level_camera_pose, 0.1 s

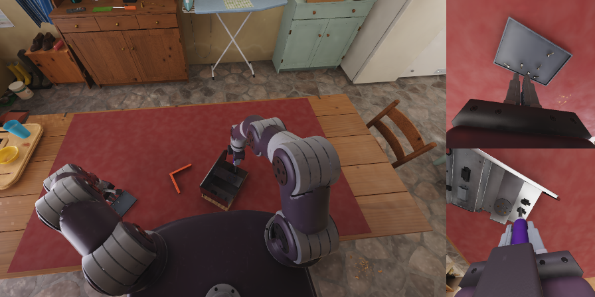R 67 835 467, -1 100 0, -12 0 99, 31. L -562 954 307, -6 100 2, -28 0 -96, 9. Base. Camera 1764, 0 84 54, 100 0 0
R517709367499600500488500599031 L360738327494600502472500404009 B500500500

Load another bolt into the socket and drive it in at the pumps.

R517708367499600500488500599021 L360738327494600502472500404010
